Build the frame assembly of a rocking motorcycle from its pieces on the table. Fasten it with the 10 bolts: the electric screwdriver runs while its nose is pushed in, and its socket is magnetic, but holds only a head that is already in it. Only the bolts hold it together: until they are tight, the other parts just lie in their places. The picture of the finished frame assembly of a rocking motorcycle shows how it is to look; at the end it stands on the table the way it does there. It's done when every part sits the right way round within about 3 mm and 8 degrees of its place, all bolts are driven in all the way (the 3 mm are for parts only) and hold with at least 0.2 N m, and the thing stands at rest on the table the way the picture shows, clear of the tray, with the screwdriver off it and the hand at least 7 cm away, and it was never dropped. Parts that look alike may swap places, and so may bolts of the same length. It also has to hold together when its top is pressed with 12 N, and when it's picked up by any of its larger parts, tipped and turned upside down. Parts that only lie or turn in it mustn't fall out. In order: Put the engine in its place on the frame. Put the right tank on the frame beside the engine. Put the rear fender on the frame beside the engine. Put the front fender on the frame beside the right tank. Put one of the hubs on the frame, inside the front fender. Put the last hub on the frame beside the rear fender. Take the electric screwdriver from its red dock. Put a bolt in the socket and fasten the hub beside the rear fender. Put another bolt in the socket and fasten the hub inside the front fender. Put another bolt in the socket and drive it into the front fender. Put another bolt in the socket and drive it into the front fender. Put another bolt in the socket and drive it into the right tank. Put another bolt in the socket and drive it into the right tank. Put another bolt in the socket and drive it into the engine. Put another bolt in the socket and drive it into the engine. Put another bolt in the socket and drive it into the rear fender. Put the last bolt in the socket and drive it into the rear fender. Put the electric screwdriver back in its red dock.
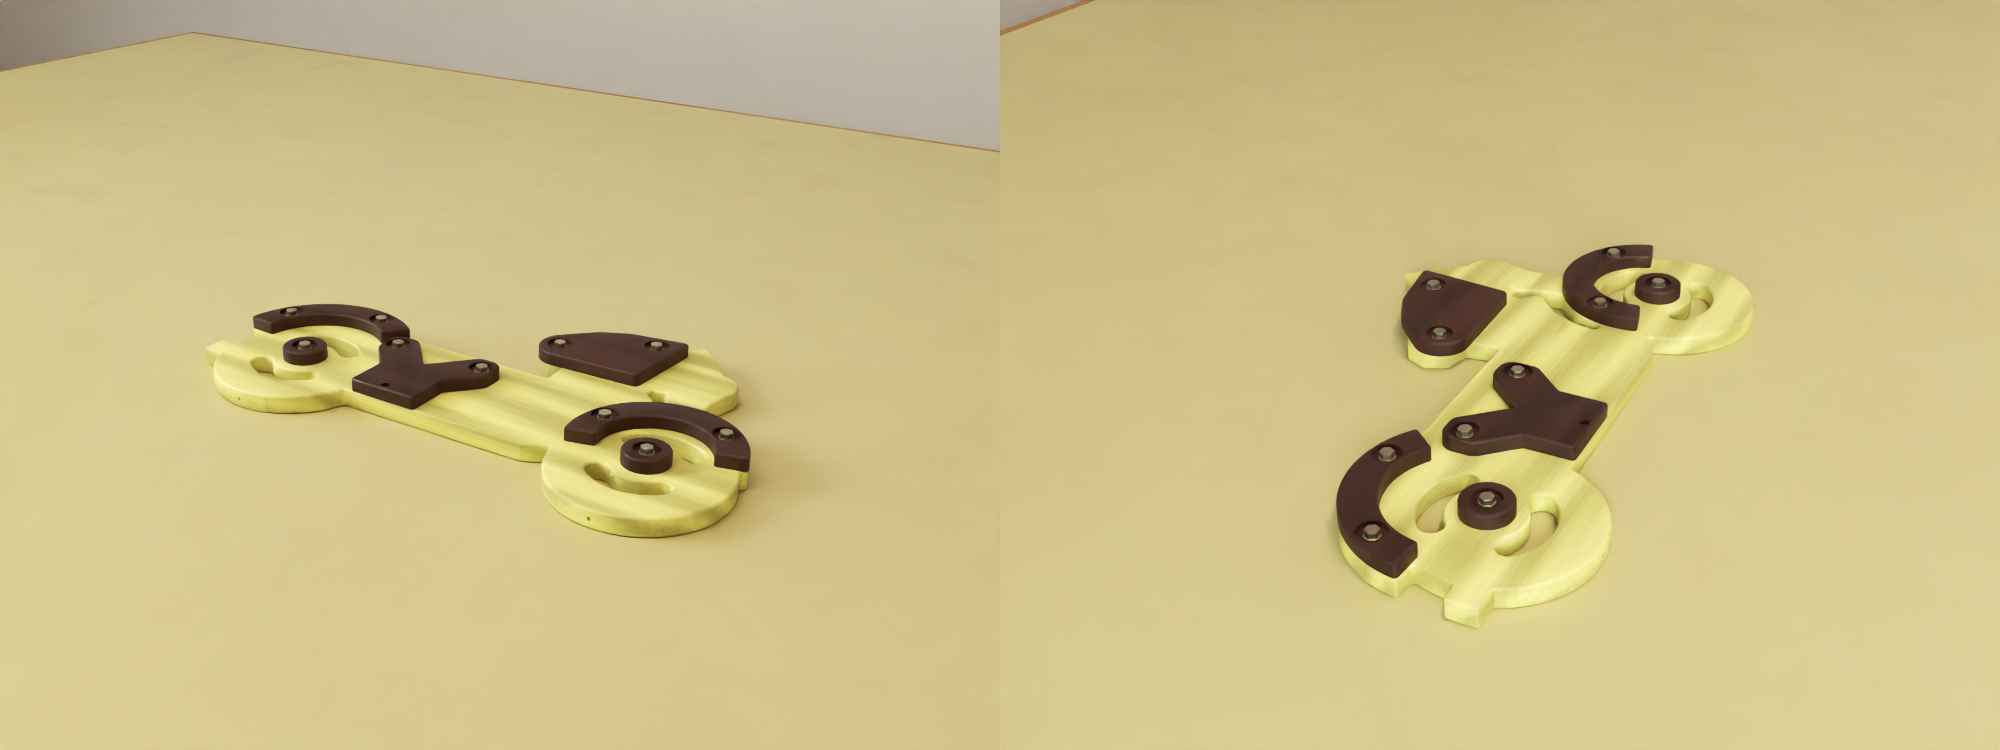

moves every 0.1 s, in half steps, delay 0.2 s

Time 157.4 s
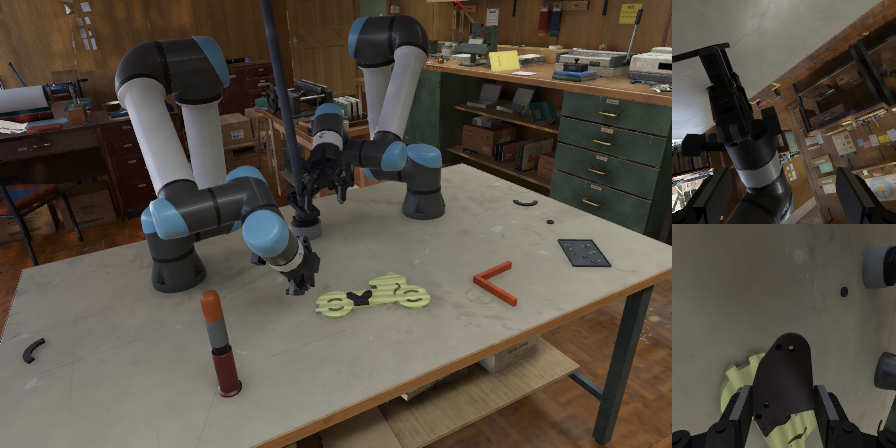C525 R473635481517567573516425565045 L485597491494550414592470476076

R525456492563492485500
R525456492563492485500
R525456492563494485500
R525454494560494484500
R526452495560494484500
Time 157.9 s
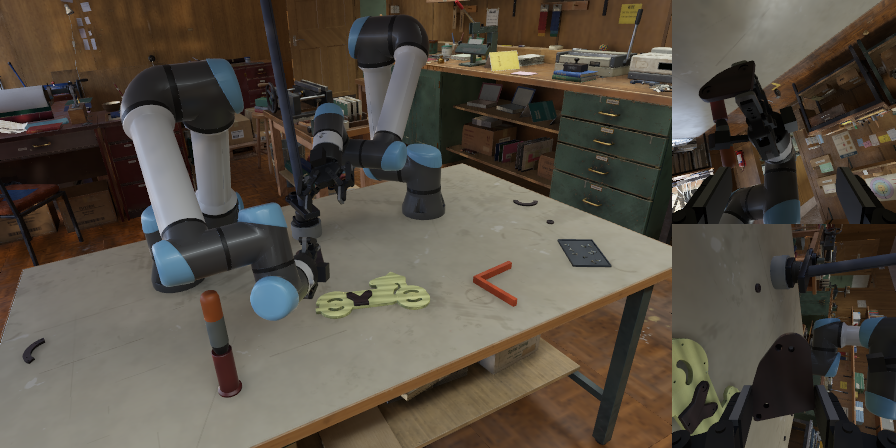C525 R480622479517519597501402519045 L485597491494550414592470476076

R526450495563494485500
R526448495563494485500
R525448500557494487500
R523452507549494488500
R519462513539496491500
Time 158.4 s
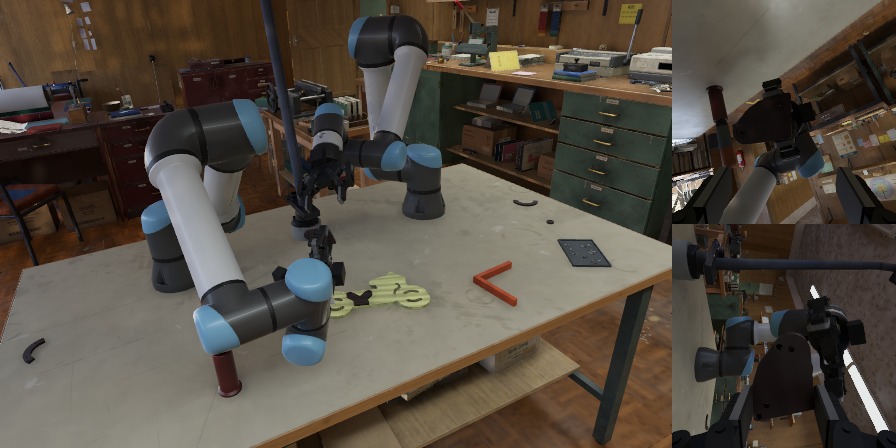C525 R486609479511468594488406469045 L485597491494550414592470476076

R510474516524498496500
R503486514512500498500
R501496508
hold
hold
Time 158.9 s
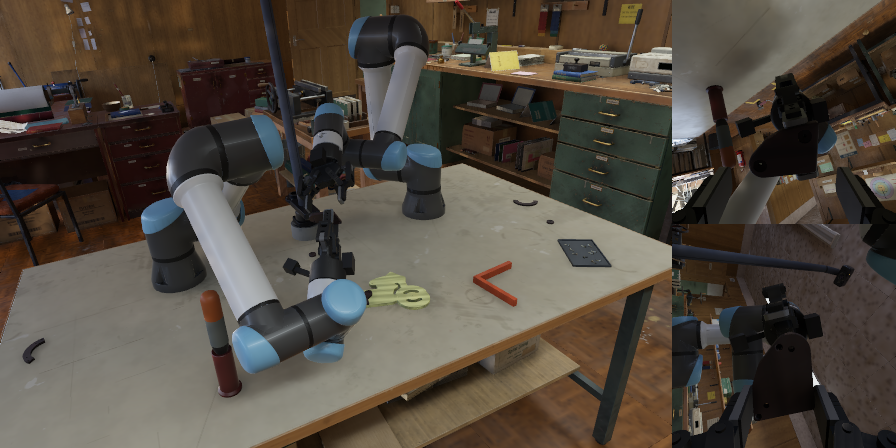C525 R489602482507450586485414452045 L485597491494550414592470476076

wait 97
L499502498
L499506492500502500500
L499508485
L497512480
L497514478498500501500
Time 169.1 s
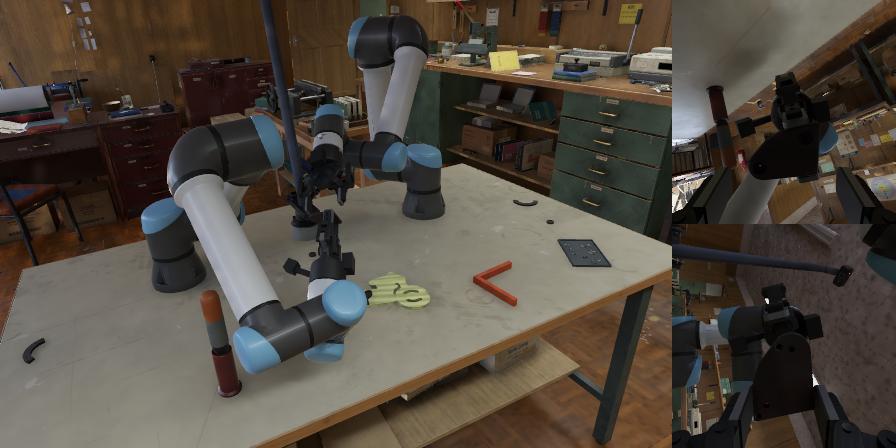C525 R489603482507450586485414452045 L485598489493550414592470475076

L498510482
L501506489
L500504494
hold
hold
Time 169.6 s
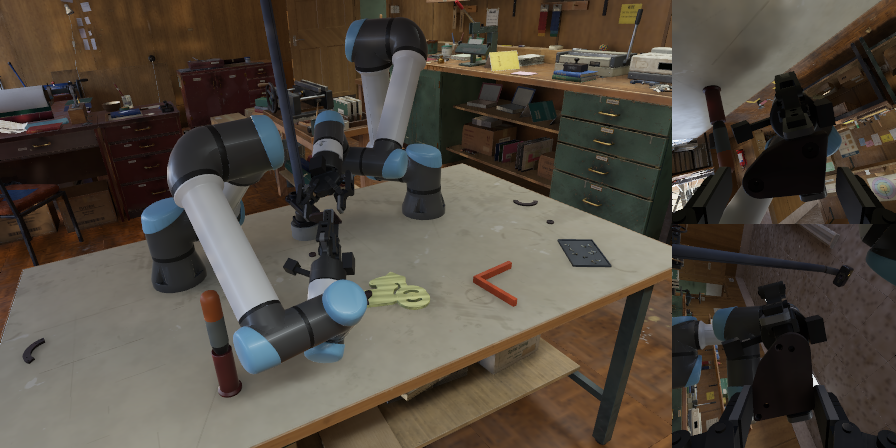C525 R489603482507450586485414452045 L485600485493550413592470476076

L500500500500502500460
L500500500500502500460
L500500500500500500460
L500500500500498500490
L500500500500500500490
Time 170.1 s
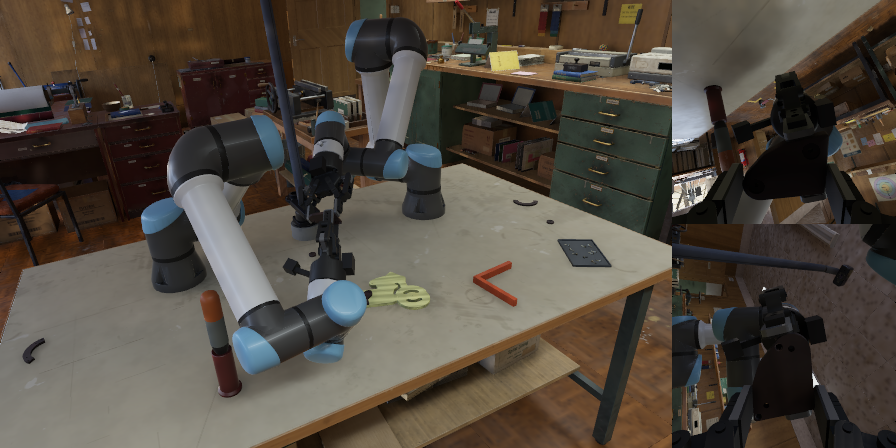C525 R489603482507450586485414452046 L484600485493550413592470475061

L500500500500500500490
hold
hold
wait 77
R500498500500500500514
R500498500500500500513
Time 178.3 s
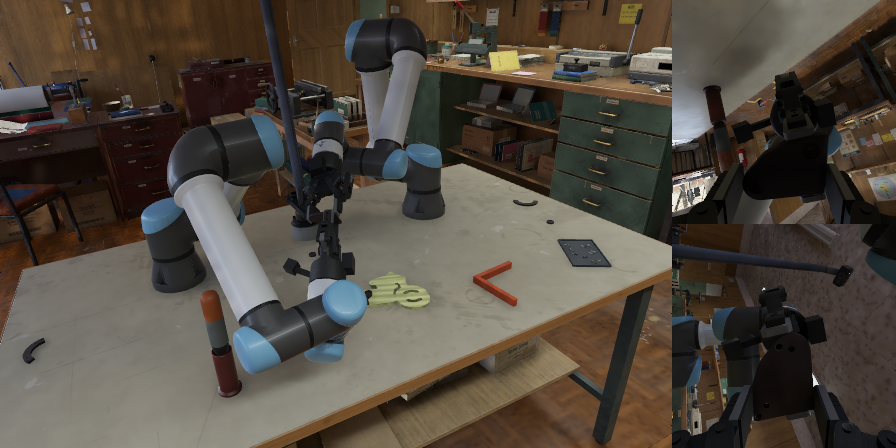C525 R489603482507450586485414452045 L484600485493550413592470475060

hold
hold
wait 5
R499506490 L501496510
R497514473 L502488525502500499500
R488496460495502504500 L517488545511498501500
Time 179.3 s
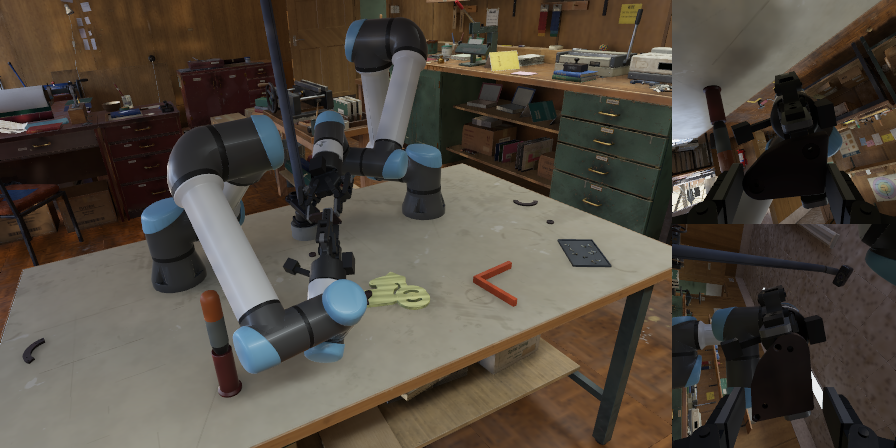C525 R489602482507450586485414452059 L485600485493550413592470475060

R474456456490504508500 L540498560523494501500
R465422465487506511500 L557520561534492501500
R464406481486506513500 L567548549540490501500
R461402490484508514500 L567570534545488502500
R458404493484508514500 L556582528546486504500
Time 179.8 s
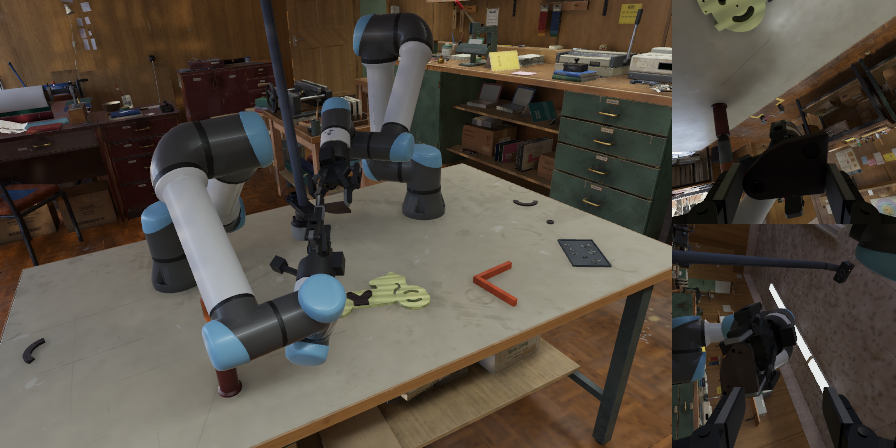C525 R483592472513457589489410458059 L494602498496564423593475474060

R449410494484508514500 L546586524548484505500
R437418496482508515500 L541586522548482505500
R422430495482508515500 L538588519548480505500
R413446494482508517500 L534592518546480505500
R406462492480508517500 L531594517543480509500
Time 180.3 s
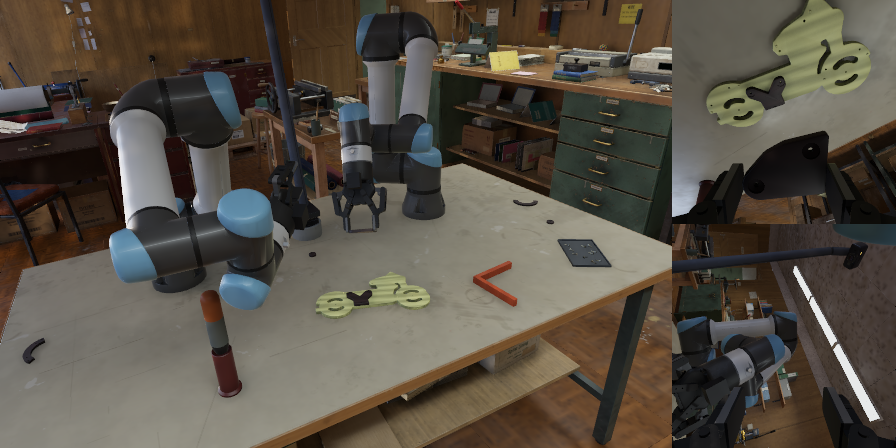C525 R471570471524473593498404473059 L507622505501588453597488479060

R400472492479508518477 L529596516541478507500
R397484490479508518500 L523592513536480507500
R392492488477508518500 L517586511529484505500
R392500488477508518500 L509566508518490504500
R395504489477508518500 L505540503
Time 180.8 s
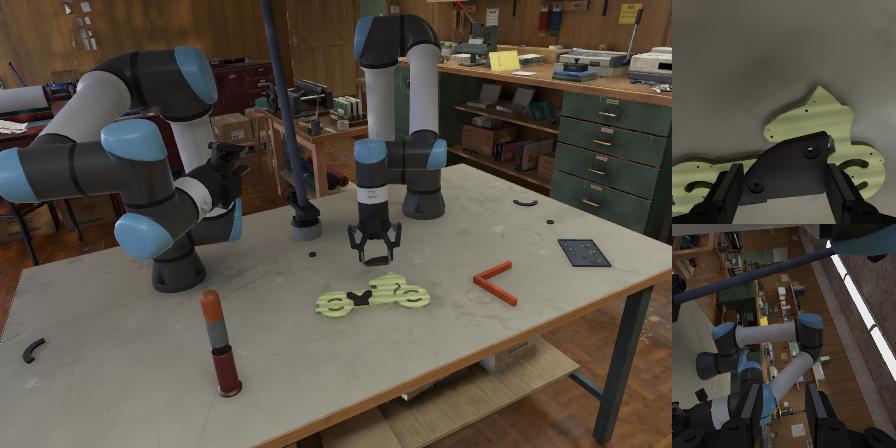C525 R442560469536497593515401491035 L515650509500600493600500497060

R397504490477508518500 L502518499500500500500
R396502491475508521500
R396502491475506521500
R394504492475506521500
R393504490475508521500
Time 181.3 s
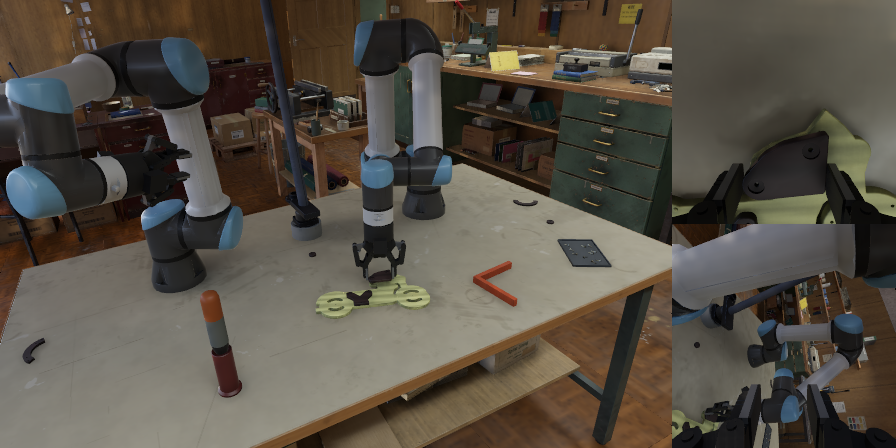C525 R417560467543521588531405508036 L516658510499600499600501500060

R393504490475508521500
R392504488475508521500
R392504488475508521500
R392504488475508521500
R392504486476508523500
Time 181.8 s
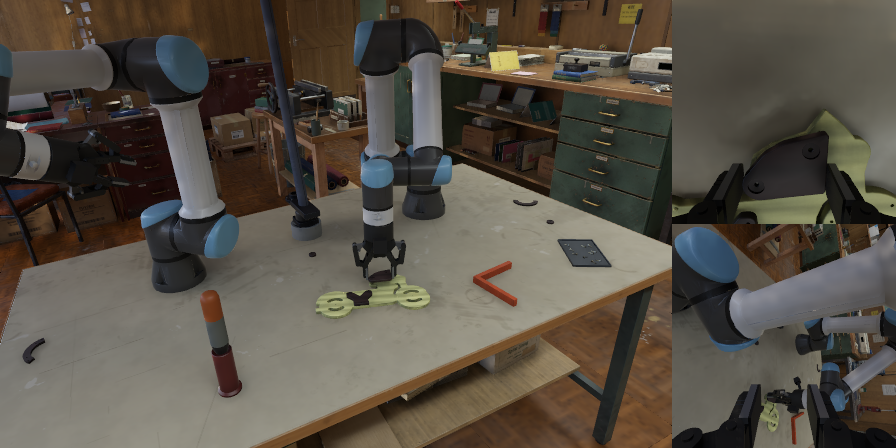C525 R385561464544550574551418525036 L516658510499600498600501500060

R391506484476508523500
R394508485477508520500
R394516487477508520500
R395526489478508522500
R399540490478506522500
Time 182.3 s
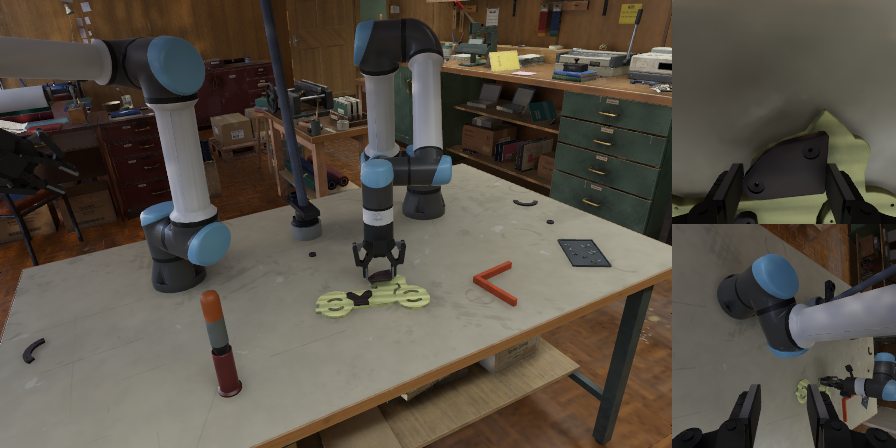C525 R356563461539572557569436534036 L516658510499600498600501500060

R407556487477506520500
R418570488477508520500
R428582488477508520500
R442592492477508520500
R453598493477508520500
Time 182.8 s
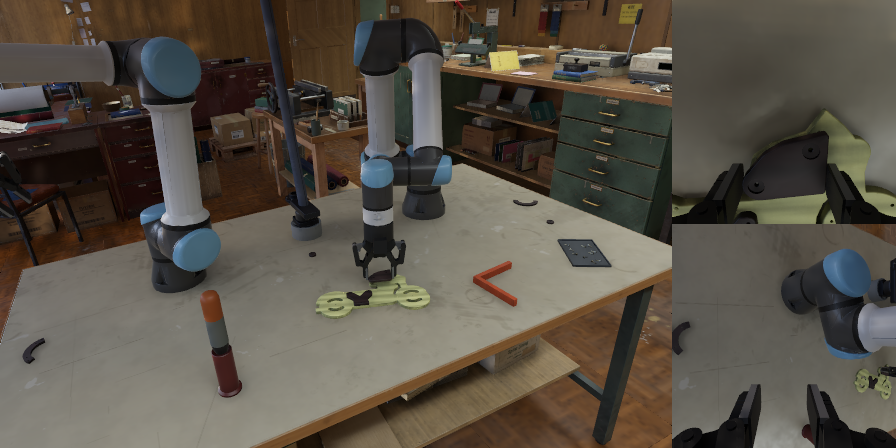C525 R332577458529588538582457538036 L516658510499600498600501500060

R462604494477506520500
R469606496479506520500
R473610494479506520500
R475608494481506519500
R475608496481506519500
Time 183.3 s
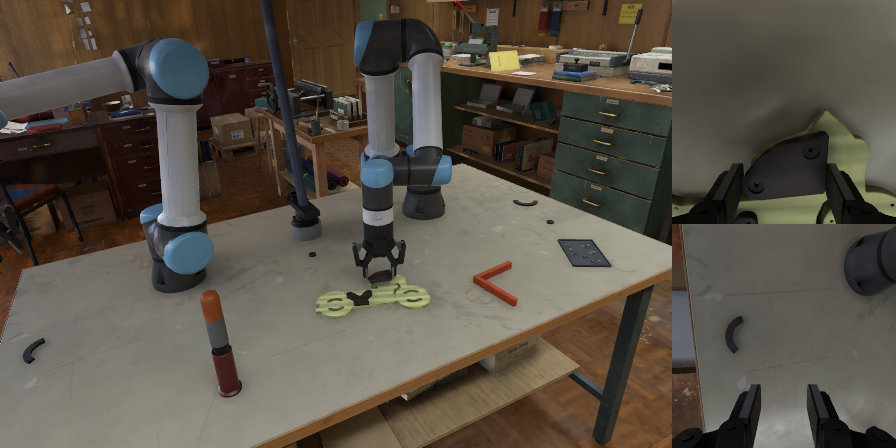C525 R320604457517597519590477537036 L516658510499600498600501500060

R477608495482506517500
R482600496484504514500
R484592497486504513500
R488570496489504510500
R493550498494502506500
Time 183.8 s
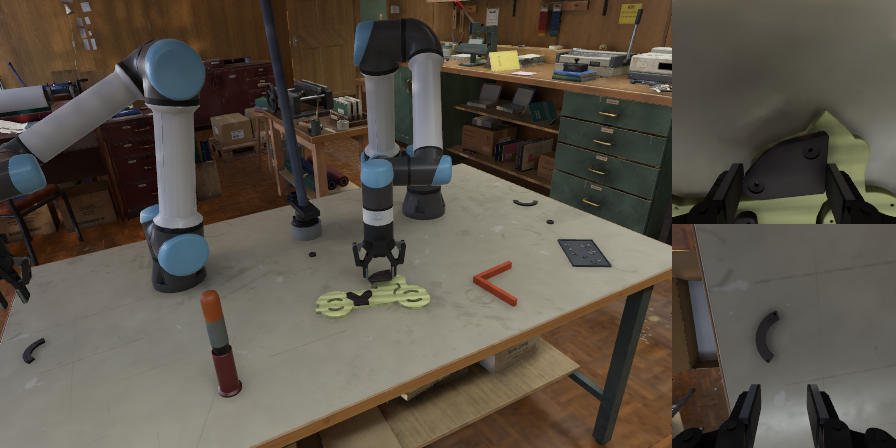C525 R314631456504600504594495533036 L516658510499600498600501500060

R497528499496500506500
R499512498
hold
hold
hold
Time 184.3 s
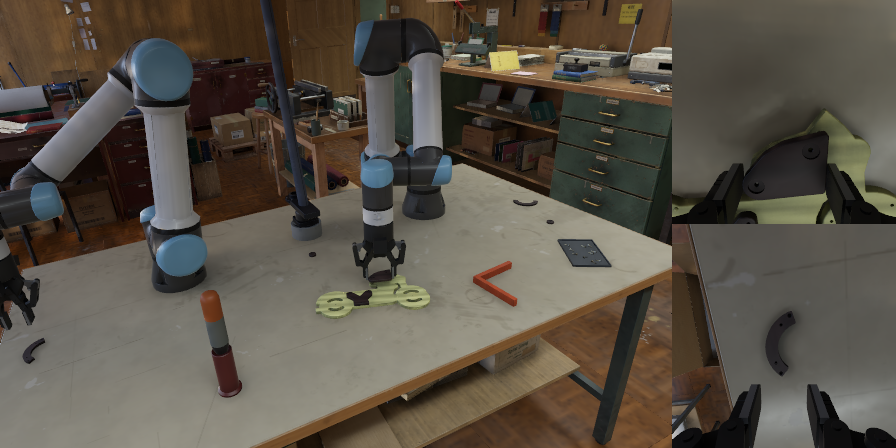C525 R312640456500600499595501532036 L516658510499600498600501500060

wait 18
L500502500
L499504498
L499508498502500499500
L499508498
L500508500
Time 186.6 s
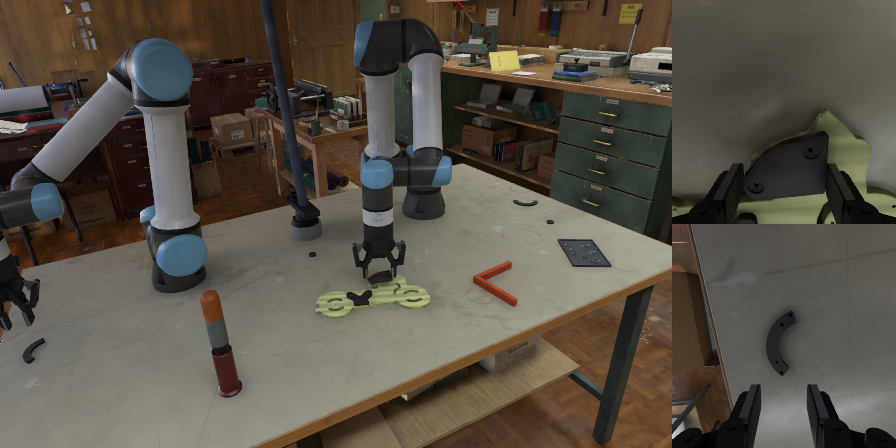C525 R312640455500600499595501532036 L516659510500600499600500500060

L500508500
L500506500
hold
hold
hold
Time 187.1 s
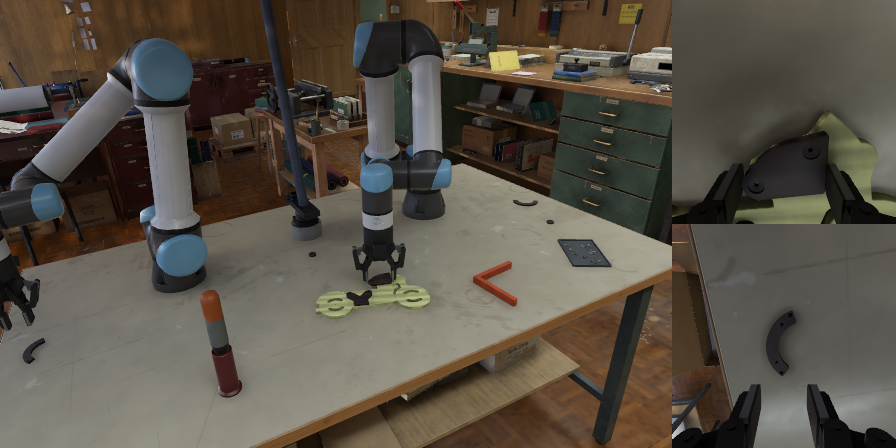C525 R312640455500600499595501532036 L516660510500600499600500500060

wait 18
L500502500501500502514
L500502500501500502509
hold
hold
hold
hold
hold
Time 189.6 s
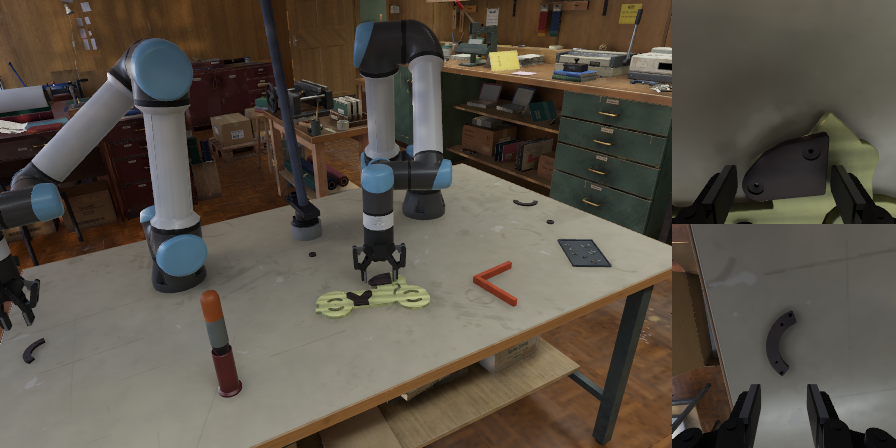C525 R312640455500600499595501532036 L516661510499600500600501500070

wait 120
R500502500500498500496 L500498500
R499510498500490500500 L500488500
R497522492500480500500 L500474500
R496540489500458500500 L503452501
R495554487500438500500 L505434503
R497562491500436500500 L510432505
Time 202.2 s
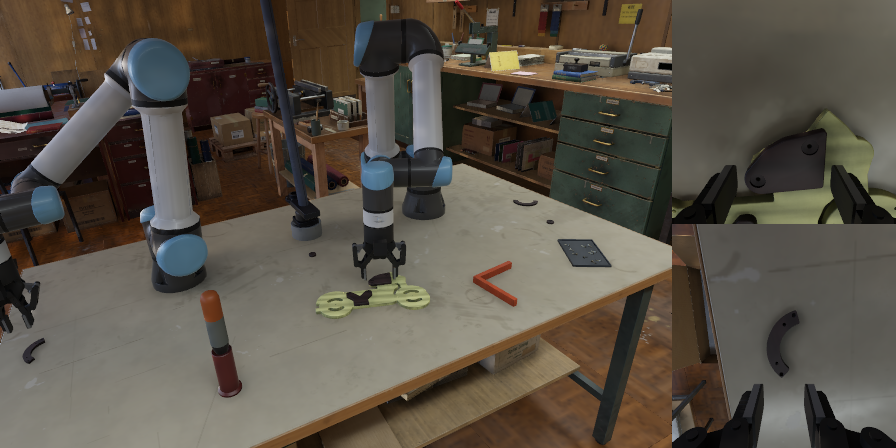C525 R312644454500600499590501543032 L516657510499600500600501500070

R497562492500446500500 L515440506
R499546496501468502500 L513460506
R502532499 L510476505
R500520500 L507490502
R500516500 L503496501
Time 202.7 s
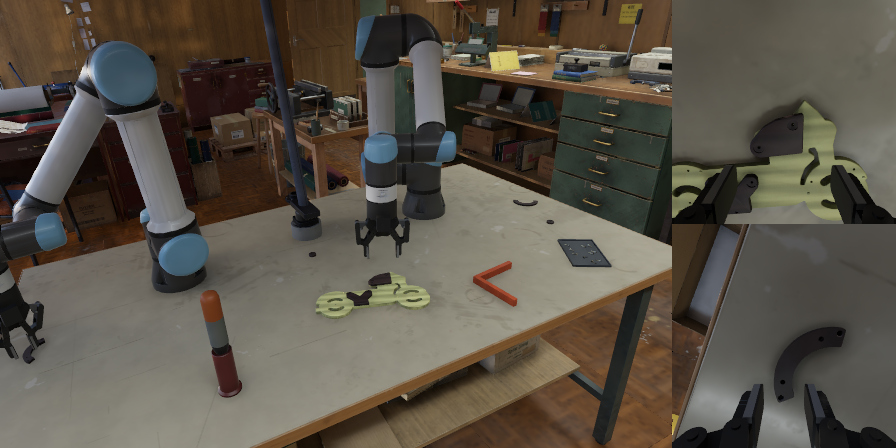C525 R311658452500600501563500577032 L519642511499600499600501500070

R500510500
R500504500500500500468
R500500500
R500500500
hold
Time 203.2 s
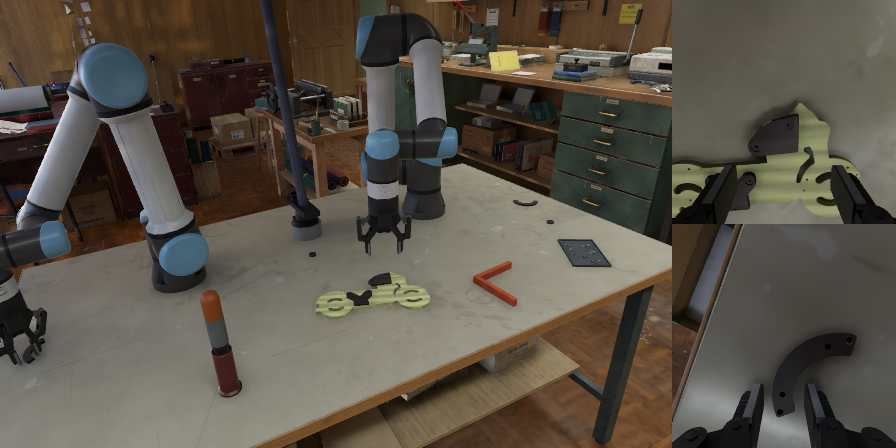C525 R311661452500600500563500577019 L520641512499600500600501500070

hold
hold
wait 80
R500492500
R503474501
R511450501506500498500
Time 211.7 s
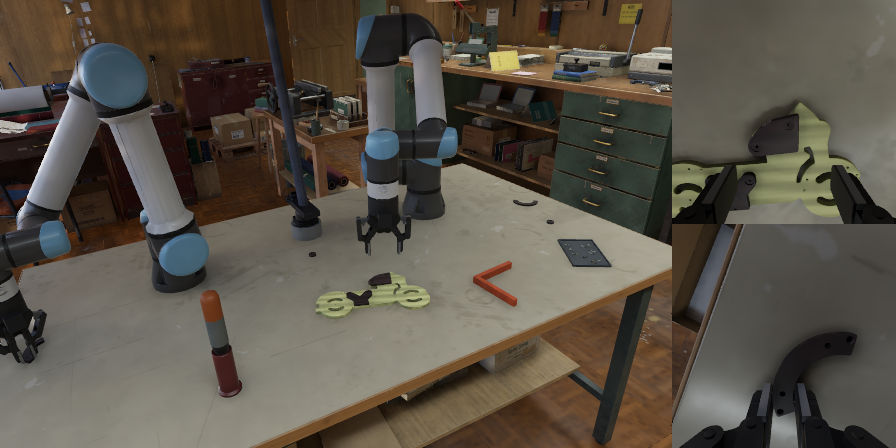C525 R311661452500600500563500577016 L520641511499600500600501500070

R527426504512500498500
R544414506516498499500
R558412508520498497500
R567416511523500494500
R573420511523500494500
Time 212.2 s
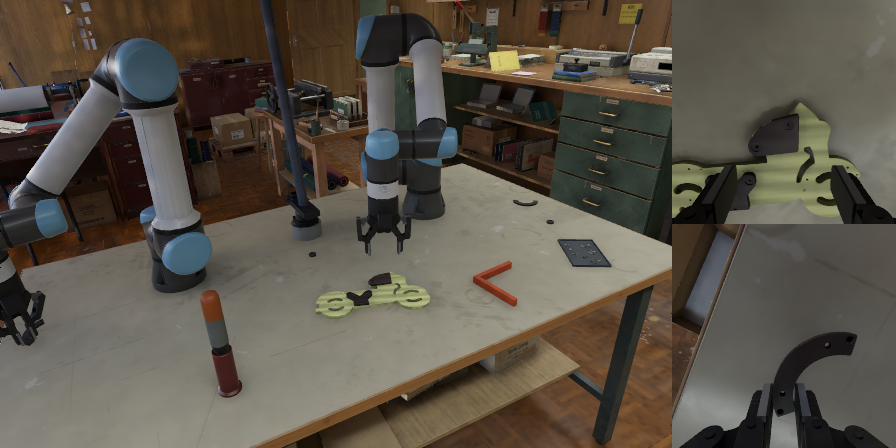C525 R317647453500600506563495577016 L520641511499600500600501500070

R577422510526498495500
R578428512528498495500
R579430513528500495500
R579428513528500495500
R579428513530500494500
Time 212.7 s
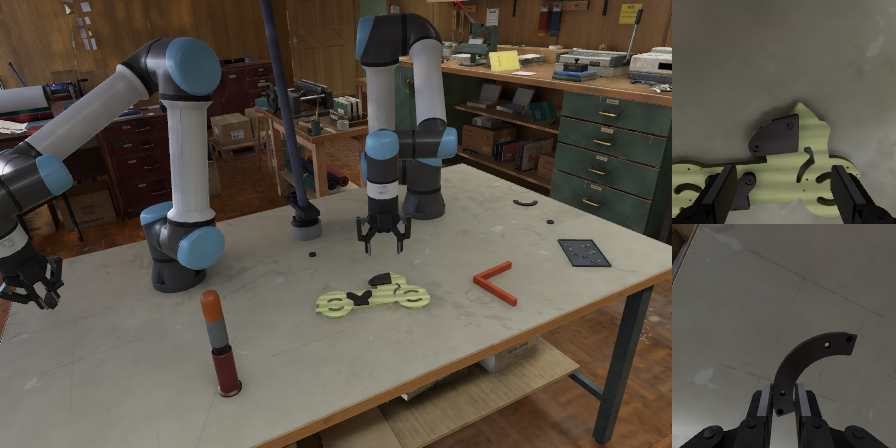C525 R339624456502596529562476575016 L520641511499600500600501500070

R579430515529500492500
R579428515531500492500
R578428512532500493500
R580430511532500493500
R580432511533500493500
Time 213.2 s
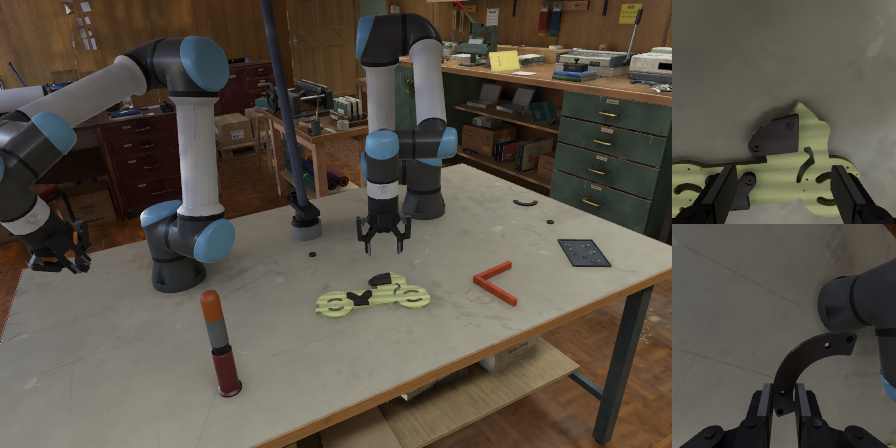C525 R358606460505587549560458568016 L520641511499600500600501500070

R582432512534500495500
R585434513534500495500
R589438514534500495500
R593448513533500493500
R597460513533500493500 L496496499496500499500
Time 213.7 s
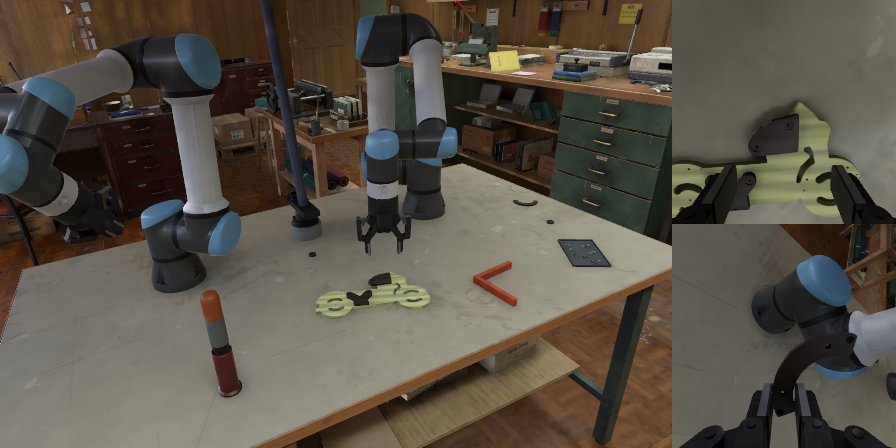C525 R382586463507568573557437553016 L520641512499600500600501500070

R603472516534500495500 L488484496492500501500
R604486515534500495500 L475470494482500502500
R606500513534500495500 L463452491469500502500
R604514513532502495500 L454442490458500501460
R600526515530502496500 L453440486453500503500
